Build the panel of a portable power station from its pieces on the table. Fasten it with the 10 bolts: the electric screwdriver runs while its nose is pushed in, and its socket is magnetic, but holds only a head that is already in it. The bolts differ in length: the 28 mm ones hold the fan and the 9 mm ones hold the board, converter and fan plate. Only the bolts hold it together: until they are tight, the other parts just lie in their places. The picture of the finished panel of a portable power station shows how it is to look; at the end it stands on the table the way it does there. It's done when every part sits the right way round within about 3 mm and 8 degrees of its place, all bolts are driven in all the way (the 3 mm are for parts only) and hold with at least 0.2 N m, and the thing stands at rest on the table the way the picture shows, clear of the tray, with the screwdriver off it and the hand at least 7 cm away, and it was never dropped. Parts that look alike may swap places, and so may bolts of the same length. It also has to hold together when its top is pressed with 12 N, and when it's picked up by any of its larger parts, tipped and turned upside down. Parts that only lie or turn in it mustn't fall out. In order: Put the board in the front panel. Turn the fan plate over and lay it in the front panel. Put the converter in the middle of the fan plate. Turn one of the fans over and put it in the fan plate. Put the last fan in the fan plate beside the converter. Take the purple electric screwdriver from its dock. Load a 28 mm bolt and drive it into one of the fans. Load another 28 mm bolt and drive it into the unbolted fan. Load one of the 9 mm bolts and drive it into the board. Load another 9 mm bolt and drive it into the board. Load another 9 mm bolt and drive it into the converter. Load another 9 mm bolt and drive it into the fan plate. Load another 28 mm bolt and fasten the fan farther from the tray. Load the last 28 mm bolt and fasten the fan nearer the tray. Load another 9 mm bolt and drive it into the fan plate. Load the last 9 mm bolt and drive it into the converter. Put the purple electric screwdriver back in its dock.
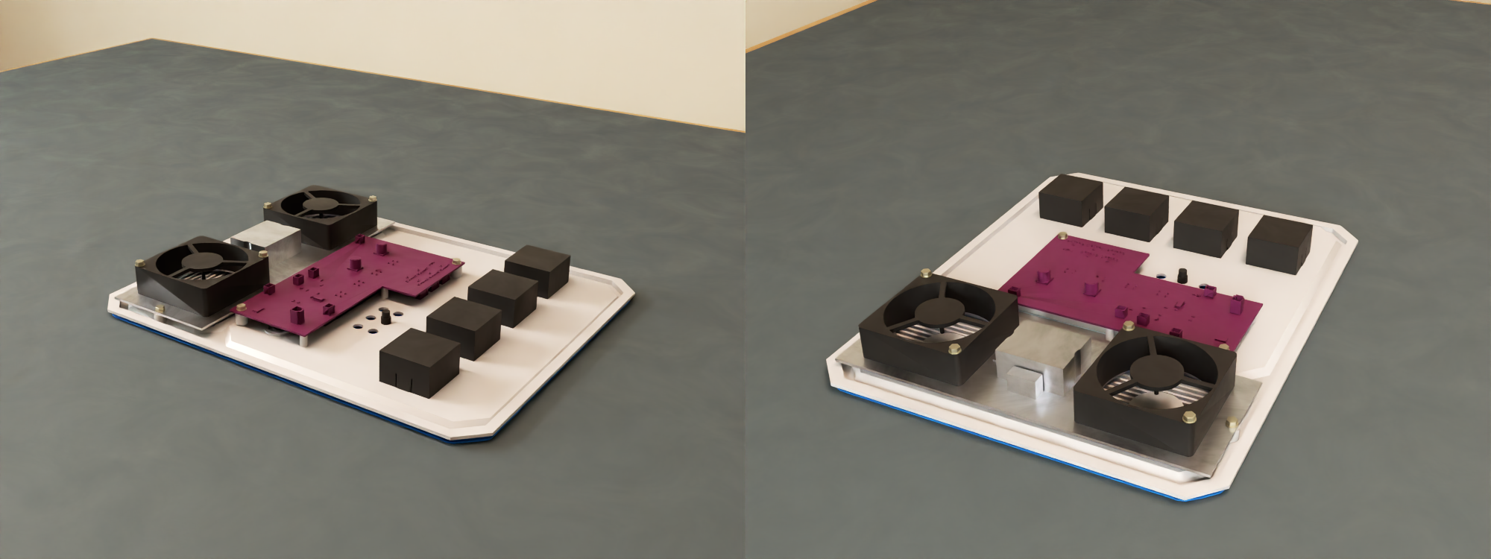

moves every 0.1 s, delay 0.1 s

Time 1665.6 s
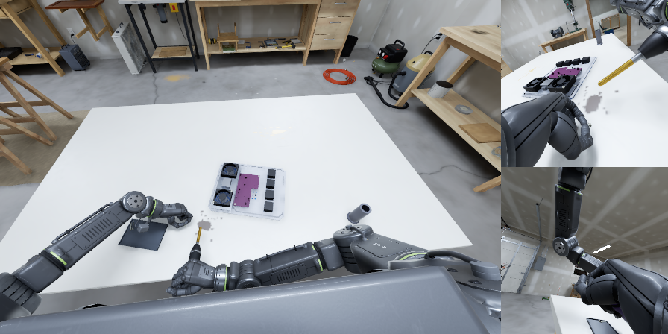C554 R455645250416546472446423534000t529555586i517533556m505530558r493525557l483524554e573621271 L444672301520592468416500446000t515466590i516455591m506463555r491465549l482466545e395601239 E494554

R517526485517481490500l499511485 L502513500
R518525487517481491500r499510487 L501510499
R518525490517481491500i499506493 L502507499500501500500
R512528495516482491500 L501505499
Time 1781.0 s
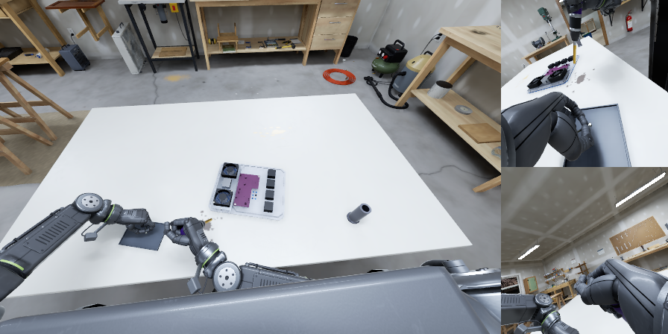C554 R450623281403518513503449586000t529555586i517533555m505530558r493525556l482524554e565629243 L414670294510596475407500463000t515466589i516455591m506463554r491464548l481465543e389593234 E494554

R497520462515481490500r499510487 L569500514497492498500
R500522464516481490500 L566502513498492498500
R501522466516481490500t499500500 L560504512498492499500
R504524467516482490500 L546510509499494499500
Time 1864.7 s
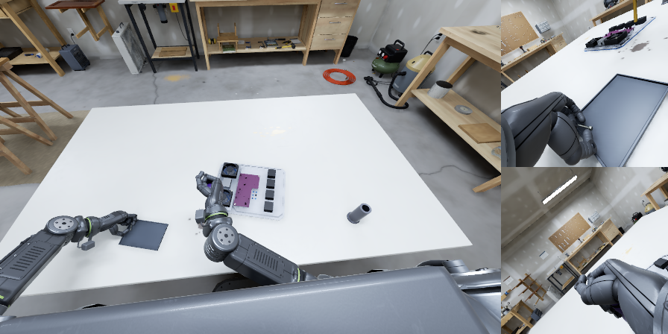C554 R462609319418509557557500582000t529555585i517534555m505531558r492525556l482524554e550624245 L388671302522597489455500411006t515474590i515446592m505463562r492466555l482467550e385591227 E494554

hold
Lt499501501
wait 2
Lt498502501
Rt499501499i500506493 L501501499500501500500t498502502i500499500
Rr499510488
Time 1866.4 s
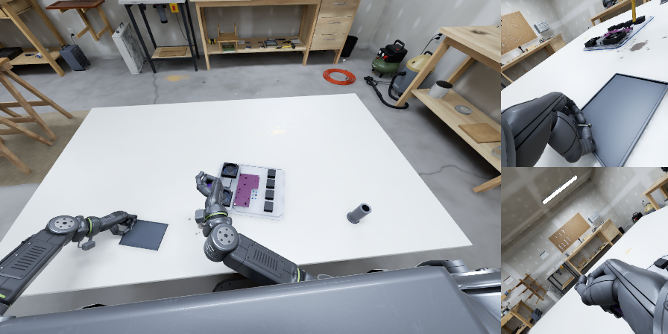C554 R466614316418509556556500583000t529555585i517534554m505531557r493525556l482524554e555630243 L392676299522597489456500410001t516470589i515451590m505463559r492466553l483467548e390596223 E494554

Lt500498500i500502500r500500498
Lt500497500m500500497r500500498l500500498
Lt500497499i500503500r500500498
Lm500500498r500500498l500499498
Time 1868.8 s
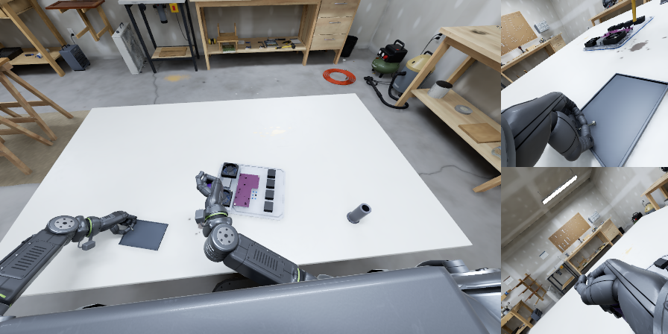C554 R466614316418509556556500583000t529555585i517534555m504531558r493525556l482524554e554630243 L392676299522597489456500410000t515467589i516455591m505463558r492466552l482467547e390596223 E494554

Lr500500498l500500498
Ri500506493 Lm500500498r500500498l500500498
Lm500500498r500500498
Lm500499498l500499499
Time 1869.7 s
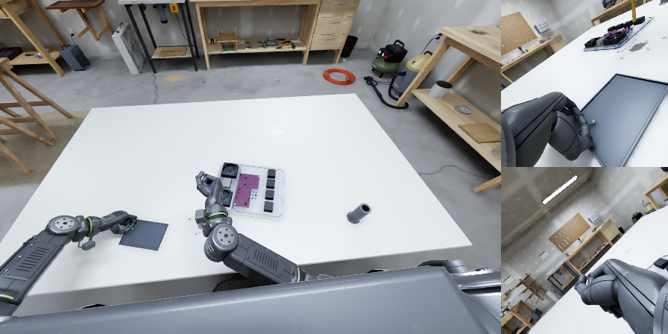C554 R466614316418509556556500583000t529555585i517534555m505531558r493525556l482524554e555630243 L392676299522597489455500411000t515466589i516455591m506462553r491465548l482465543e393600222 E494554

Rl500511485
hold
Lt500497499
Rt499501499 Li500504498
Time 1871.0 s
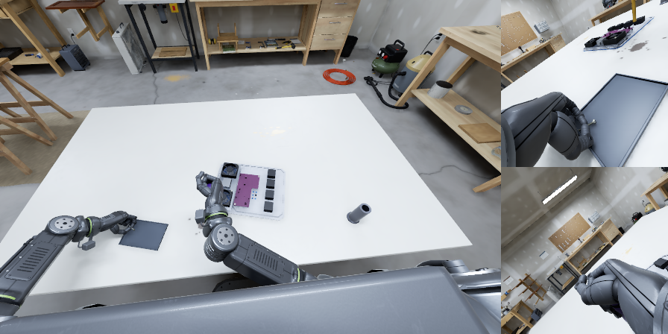C554 R466614316418509556556500583000t529555586i517534554m505531558r493525556l482524554e554630243 L392676299522597489456500410000t515465589i516455591m506462554r492465549l482465544e393600222 E494554

hold
hold
hold
hold
Rt500501499 Lt500498499
hold
hold
Rt499501499
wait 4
Lt500499500i500501500
Lt500501500i500499500
hold
Lt500503500i500498500
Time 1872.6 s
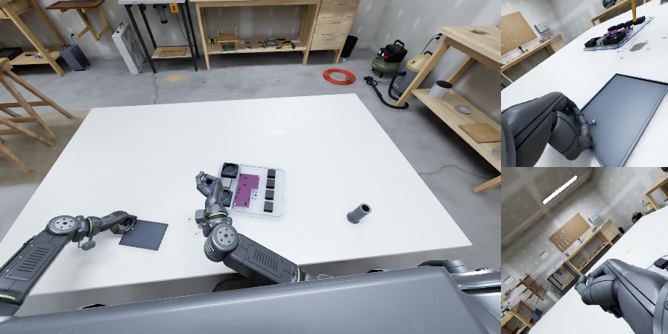C554 R466614316418509556556500583000t529555586i517534554m505531558r493525556l482524554e554630243 L392676299522597489456500410000t515466589i516454591m506462554r492465549l482465544e393600222 E494554

Li500497500
Rl499510486 Lt500503500
Lt499503501i499498500
hold
Lt499503501i499499500
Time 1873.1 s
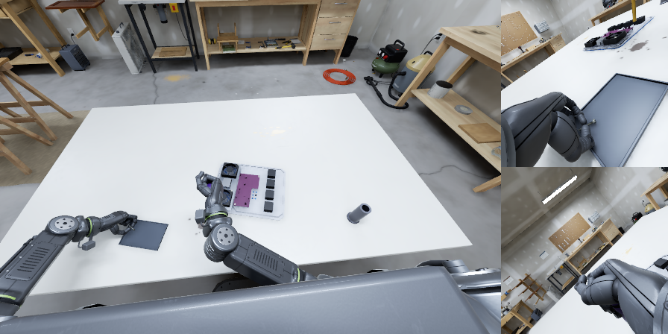C554 R466614316418509556556500583000t529555586i517534554m505531558r493525556l482524554e555630243 L392676299522597489456500410000t515468589i515451591m506462554r492465549l482465544e393600222 E494554

hold
hold
Ri499506493
L500500499i500500501
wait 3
Rt500500499
hold
hold
Rl499511486
Lt500500501i500501500
L501501499
Rt500501500 Lm500501508r500502507l501502506
Rr499510486 Lt500497499i501503499m500501506r500502505l501502505
L501501499t500496499i501504499m500501502r500500502l500501501
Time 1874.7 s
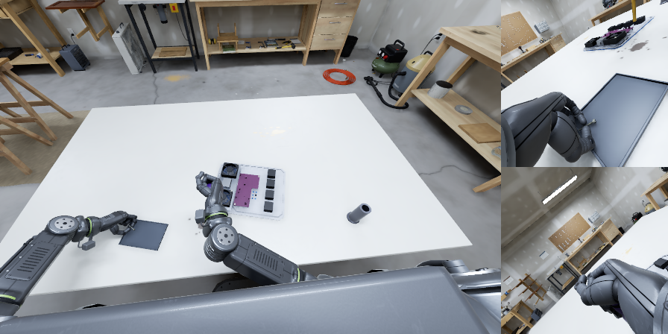C554 R466614316418509556556500583000t529555585i517534554m504531558r493525556l482524554e554630243 L392676299522597489456500410000t515469590i515452591m506463556r492465550l482466545e393600222 E494554

Lm500500497r500500498l500500498
Lm500500497
L501501500i500502499m500500497r500500498l500500498
Rr499510487 Lt499497499r500500498
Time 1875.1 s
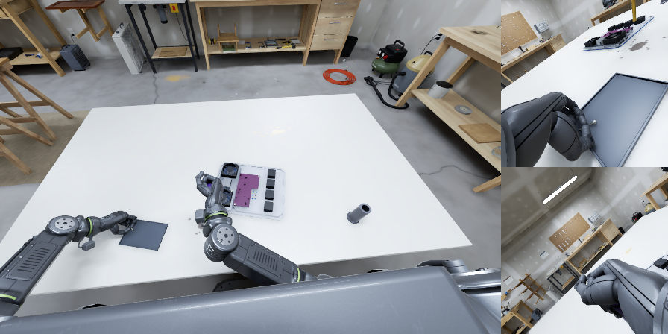C554 R466614316418509556556500583000t529555585i517534554m505531558r493525556l482524554e554630243 L392676299522597489456500410000t516467589i516455590m506463557r492466552l482467546e393600222 E494554

Ri500506493 Lm500500498r500500498l500499498
L501501499m500499498r500499498
hold
Ll500499499
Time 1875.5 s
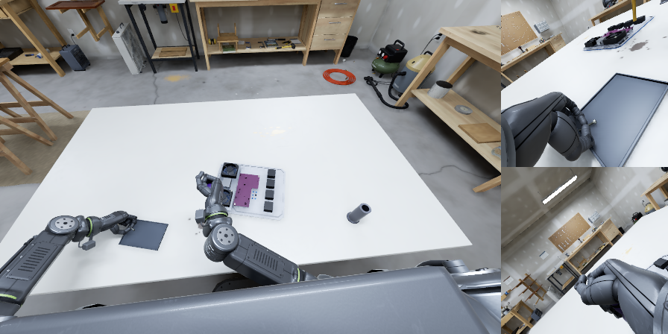C554 R466614316418509556556500583000t529555585i517534554m505531558r493525556l482524554e554630243 L392676299522597489456500410000t516467589i516455590m506463554r492466549l482466544e393600223 E494554

Rl500511486 Lm500500499r500499499
Rt500501500 Le508510499
hold
hold
hold
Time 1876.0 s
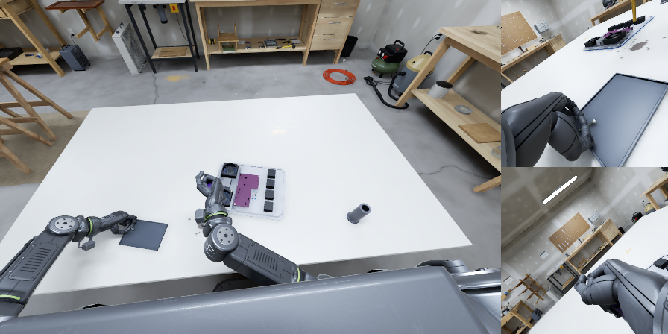C554 R466614316418509556556500583000t529555586i517534554m505531558r493525556l483524554e554630243 L392676299522597489456500410000t516467589i516455590m506463553r492464548l482465544e394602222 E494554

hold
hold
hold
Rt499500500l499510486
hold
hold
hold
Rt500501499
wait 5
Li500503499
Rl499510486
hold
Li500502499
Rr499510488 Lm500500501
hold
hold
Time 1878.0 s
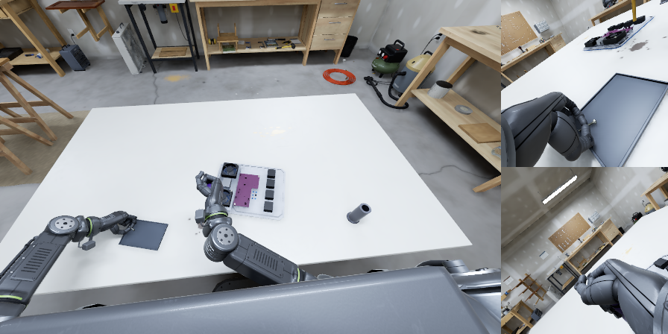C554 R466614316418509556556500583000t529555586i517534554m505531558r493525556l482524554e554630243 L392676299522597489456500410000t515467589i516455590m506463554r492464548l482465544e395602222 E494554

hold
hold
Ri499506493
hold
Rt499501499 Ll500500501
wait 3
L501500499
L501498499
L500496499
L500494500
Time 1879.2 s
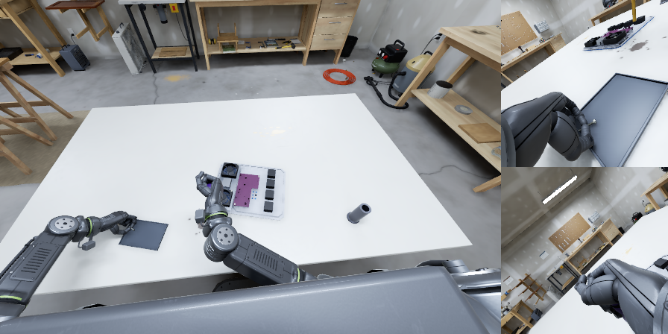C554 R466614316418509556556500583000t529555585i517534554m505531558r493525556l482524554e554630243 L392676299522597489456500410000t515466589i516455591m506463554r492464548l482465544e395602222 E494554

L501491500i501503498
L502486499l500500499
L503482499
Rr499510487 L510480499500501500500t500497499m500500499
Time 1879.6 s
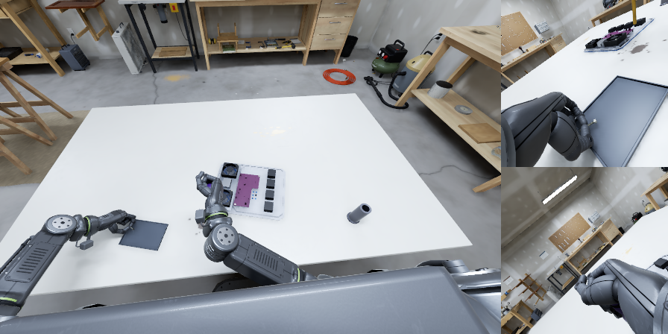C554 R462609319418509557557500582000t529555585i517534554m505531558r493525556l482524554e550624245 L388668302522597489455500411000t515466589i516455590m506463554r492464548l482465544e389596225 E494554

L520480500500503500500
L533484500500505500500
L545490502501507500500
L555495502501509499500t501497499
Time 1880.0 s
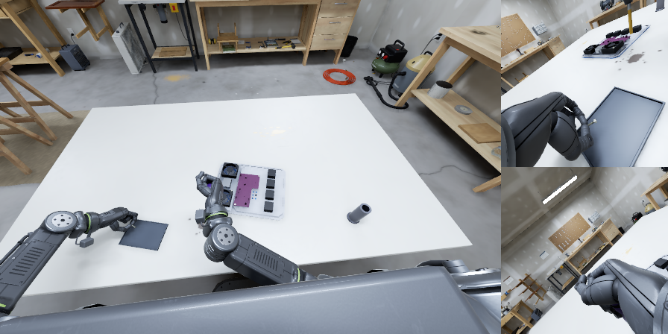C554 R462609319418509557557500582000t529555585i517534554m505531558r493525556l482524554e550624245 L394663303521597488452500412000t515466589i516455590m506463553r492464548l481465543e387593222 E494554

Ri500506493 L562498502500511499500
L567499502500512499500
Rl500511485 L570500502500512500500
L570500502500512500500
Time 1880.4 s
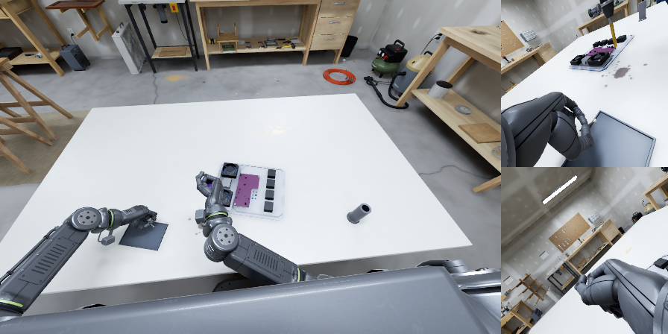C554 R466614316418509556556500583000t529555585i517534554m505531558r493525556l482524554e555630243 L417668300520597486443500418000t515466589i516455591m506463553r492464548l481465543e394600218 E494554

Rt501500500 L569500503500511500500
L562505502500510499500
L551512502501509499500
L537517501
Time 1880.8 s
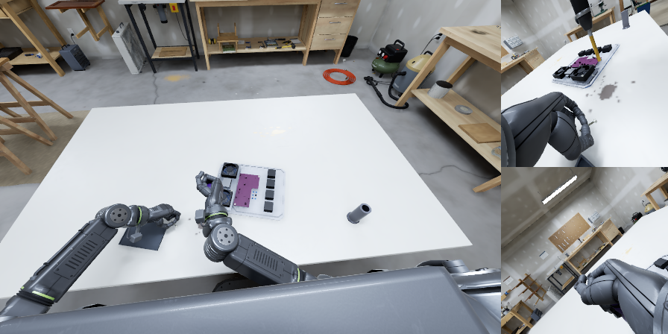C554 R466614316418509556556500583000t530555585i517534554m505531558r493525556l483524554e554630243 L437669301518597484434500425000t515466589i516455591m506463553r492464548l481465543e397605222 E494554

Rt499500500 L523519501
Rl499510485 L512516500500502500500
L505512500
L502508500
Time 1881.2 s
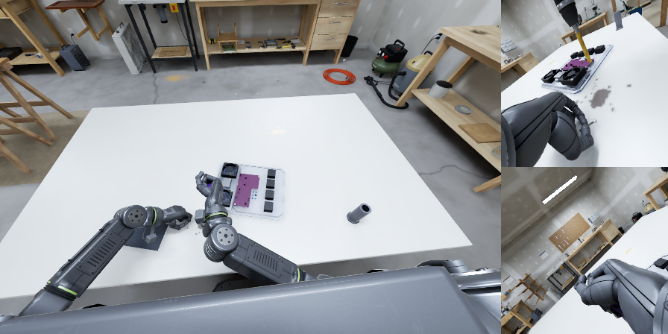C554 R466614316418509556556500583000t529555585i517534554m505531558r493525556l482524554e554630243 L444674301518597483431500428000t515466589i516455590m506463553r492464548l481465543e402610224 E494554

L501506500
L501504500
hold
Rt500501500l499511486 L501501499
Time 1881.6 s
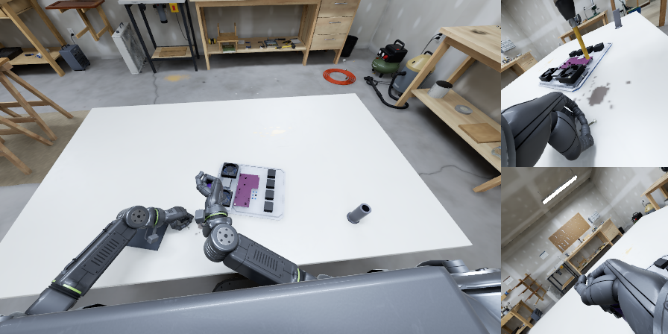C554 R466614316418509556556500583000t529555585i517534554m505531558r493525556l482524554e554630243 L444677302518597483431500428000t515466589i516455590m506463553r492464548l481465543e403611225 E494554

Li500503499
hold
hold
hold
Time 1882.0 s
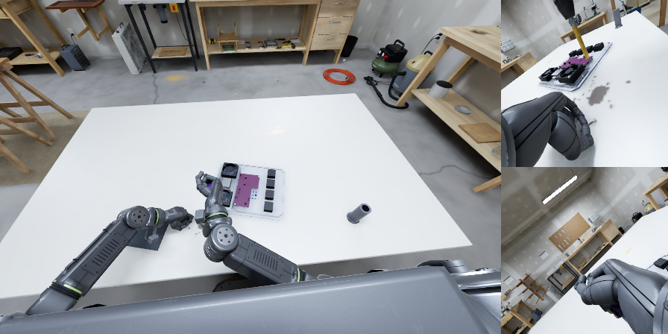C554 R466614316418509556556500583000t529555586i517534554m505531558r493525556l482524554e554630243 L444677301518597483431500428000t515466590i516455591m506463553r492464548l481465543e404611225 E494554

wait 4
Rt499501499
hold
Lt500498499i500502499
Lt500499500i500501500
Lt500501500i500499500
Lt500502500i500498500
hold
Lm500500501r500500501l500500501
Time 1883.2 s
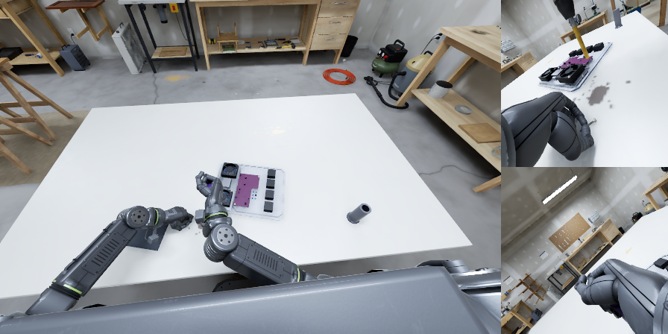C554 R466614316418509556556500583000t529555585i517534554m505531558r493525556l482524554e554630243 L444677301518597483431500428000t515467590i516454591m506463553r492464548l481465543e403611225 E494554

Lt500504500i500496500m500501505r500501504l500500502
hold
Li499497501m500500505r500501504l501502503
Lm500500503
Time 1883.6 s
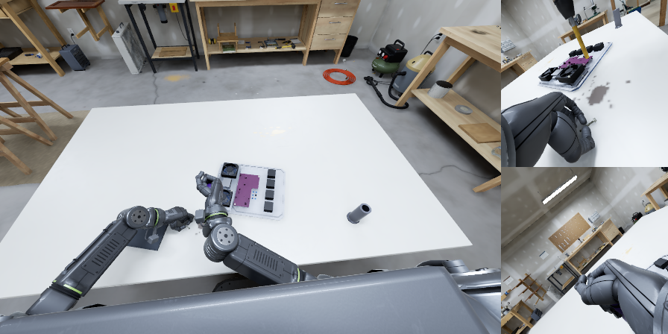C554 R466614316418509556556500583000t529555585i517534554m505531558r493525556l482524554e554630243 L444677301518597483431500428000t515470590i516451591m506464557r492465551l481465545e404611225 E494554

Lt500501501l501501502
hold
Ll500500501
Ri499506493
hold
hold
hold
Lt499500500i500499500
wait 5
Li500501500
hold
Lt500501501
hold
hold
L500493500
L498481502
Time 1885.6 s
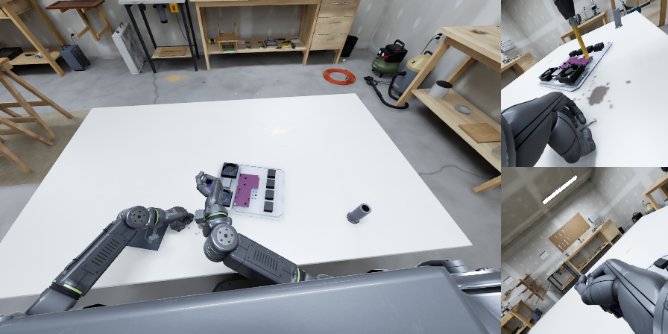C554 R466614316418509556556500583000t529555585i517534554m505531558r493525556l482524554e554630243 L444677302518597483431500428002t515471590i515450592m506464560r492466553l482467548e403611225 E494554

Rt500500499 L495474505r500500501
Ri500506493 L492475508501500500500i500499500m500500501l500500501
L492487508m500500502r500500502
L494500506l500500501
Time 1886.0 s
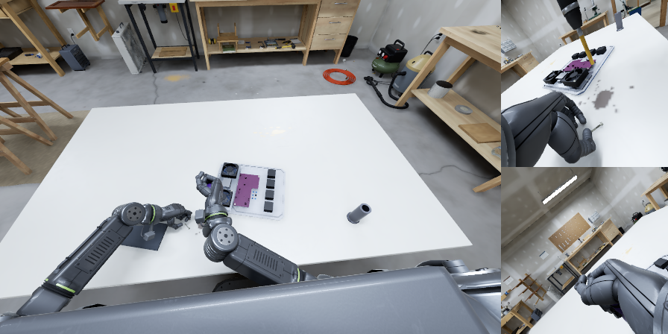C554 R466614316418509556556500583000t529555585i517534554m505531558r493525556l482524554e554630243 L443671303518597483431500428002t515472591i515450592m506464560r492466554l482467548e401609225 E494554

Rt500500501 L497508503l500500501
hold
hold
hold
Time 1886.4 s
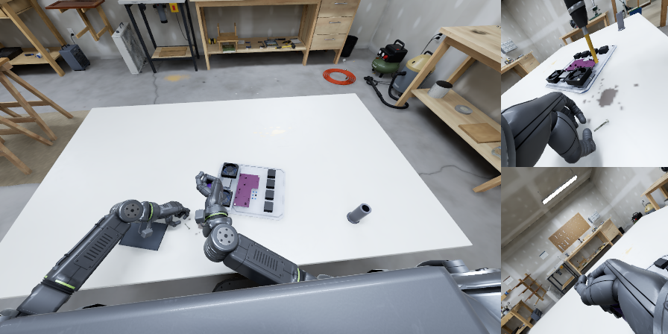C554 R466614316418509556556500583000t529554586i517534554m505531558r493525556l482524554e554630243 L441672304518597484431501428003t515472591i515449592m506464562r492466555l482467550e401609227 E494554

hold
hold
Lm499500501
Rt500501499
hold
hold
hold
hold
hold
Rr498510487
Rt499501499
hold
Rr499510487
hold
Rt500501500
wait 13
Rr500510487
hold
hold
Rr499510487l498510486
hold
hold
hold
hold
Rl499511486
Rt499500499
hold
Ri499506493l499511486
hold
hold
Rt500501500r498510487
hold
hold
Rt500501500l500511486
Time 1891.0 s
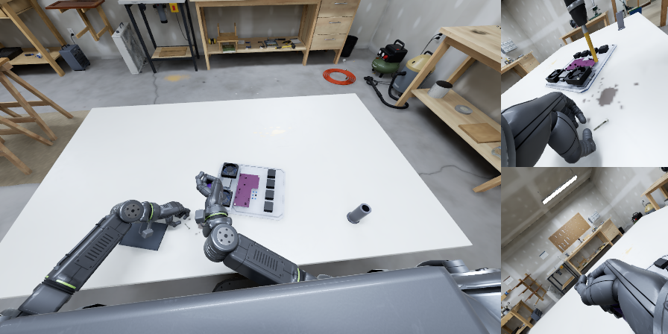C554 R466614316418509556556500583000t529555586i517534554m504531558r492525556l482524554e554630243 L441672305518597484431501428003t514472591i515449592m505464562r492466555l482467550e402609227 E494554

Rr499510487
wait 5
Rl499510486
hold
Ri500506493
Rr500510487
hold
hold
Rr499510487
hold
hold
hold
hold
L503500498
L508503493500499500500
L513506488
L515508486
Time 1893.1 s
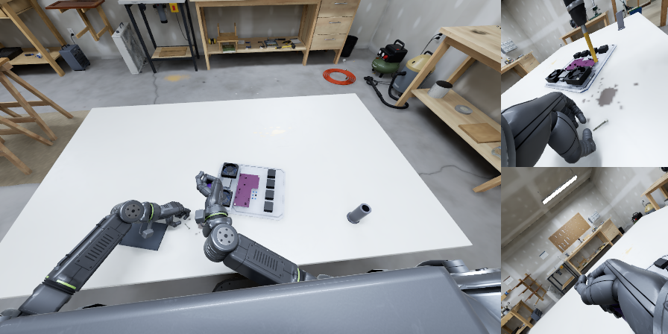C554 R466614316418509556556500583000t529555586i517534554m505531558r493525556l482524554e554630243 L441672304518597484431501428003t514472591i515449592m505464562r492466555l482467550e402610226 E494554

L513509487500499501500
Rt499500499 L509507491
L506507494
Rr498510487 L504506496
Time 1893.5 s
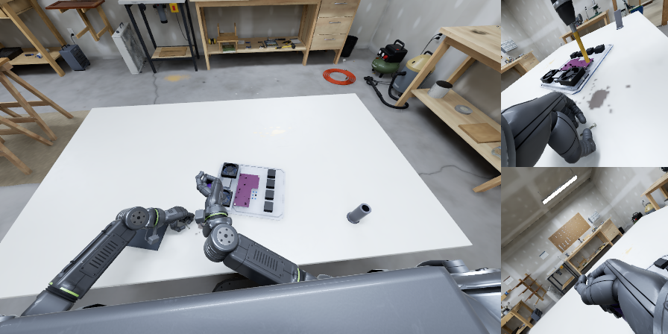C554 R466614316418509556556500583000t529555586i517534554m505531558r493525556l482524554e554630243 L445675301518597484432500427003t514472591i515449592m505464562r492466555l482467550e403610224 E494554

L502505498
hold
Rt500501500 L501501499
Rr499510487
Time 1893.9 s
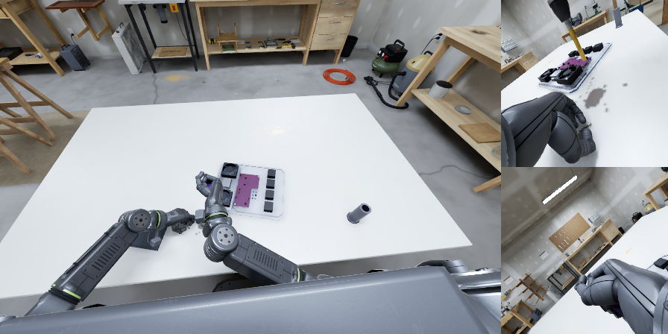C554 R466614316418509556556500583000t529555585i517534554m505531558r492525556l482524554e554630243 L446677300518597484432500427003t515472591i515449592m505464562r492466555l482467550e403611223 E494554

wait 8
Li500501500
Lt500499499i500502499
Lt500496498i500504498m500500498r500500498l500500499
Rt500500501 Li501504498m501500497l501500498
L501500500r500500498
Rr500510487 Lt500498500m500500497r500500498l501500498
Li500502500m500500497r500500498l500500498
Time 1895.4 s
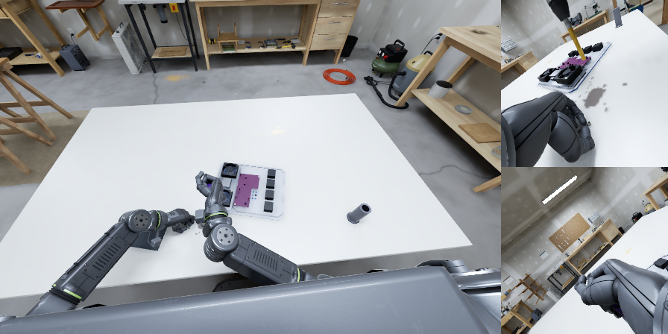C554 R466614316418509556556500583000t529554586i517534554m505531558r492525556l482524554e554630243 L446677300518597484432500427000t515468588i516453590m506464560r492466553l483467548e404611223 E494554

Rt500501499l499510485 L501500499t501498500r500500498l500500498
Rr499510487 L501501499m500500497r500500498l500500498
Lt500498500i500502500r500500498
L501501499r500500498l500499498
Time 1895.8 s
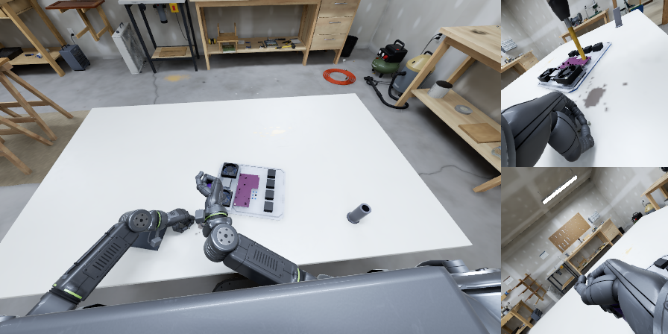C554 R466614316418509556556500583000t529555586i517534554m505531558r493525556l482524554e554630243 L446677300518597484432500427000t515467588i516454590m505464556r492466551l482467546e404611223 E494554

Rm500508488 Lm500499499r500499498l500499499
Rt499501499 Lt500498500
hold
Li500502500
Rt500501499
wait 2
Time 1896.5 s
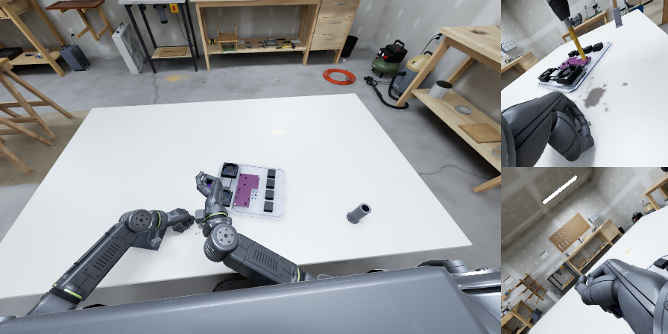C554 R466614316418509556556500583000t529555585i517534554m505531558r493525556l482524554e554630243 L446677300518597484432500427000t515467589i516455590m505463555r492465549l482466544e404611224 E494554

Lt500497499
Rr498510487 Le495496503
hold
hold
hold
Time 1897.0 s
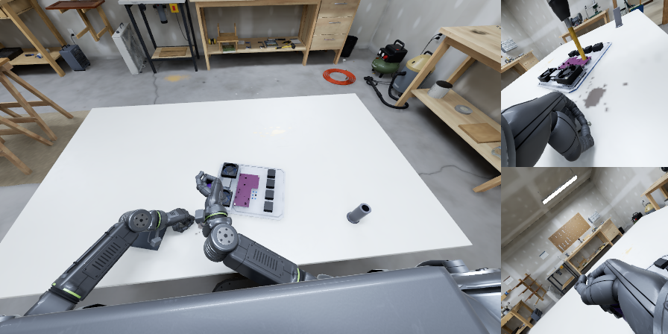C554 R466614316418509556556500583000t529555585i517534554m505531558r492525556l482524554e554630243 L446677300518597484432500427000t515467589i516455590m505463555r492465549l482466544e403611224 E494554

hold
Rr499510487
hold
Lt500498500
Rl500511486
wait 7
Rl499510486
hold
hold
Li500502499
Rt499501500r500510487
hold
hold
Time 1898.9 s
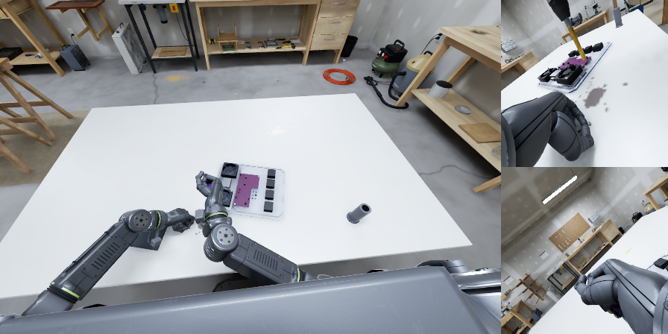C554 R466614316418509556556500583000t529555586i517534554m505531558r493525556l482524554e554630243 L446677300518597484432500427000t515466589i516455590m505463555r492465549l482466544e402610224 E494554

Rr499510487
hold
Rm500507487
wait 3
Rt500501499
hold
hold
R498499494502498498500 L501500499
R493500487505494497500r498510487
R487500478508490495500t499500499i499506493 L501498499
R482502471511487493500 L501496498
R480503465513485491500 L501493498t500497499
